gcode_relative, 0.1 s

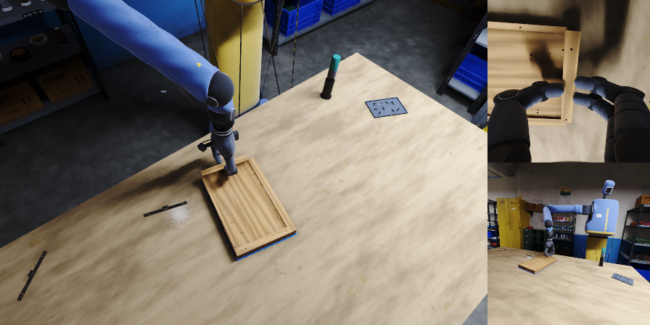R 548 -571 39, 0 0 -100, -97 23 0, 15, tips 0 -19 158, 15 18 160, -15 18 159. Base. Camera 1110 -936 954, -47 37 -80, 62 79 1

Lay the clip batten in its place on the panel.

G91 G1 X3.2 Y-0.6 Z0.6 A-0.8 B0.0 C0.0 S0.0
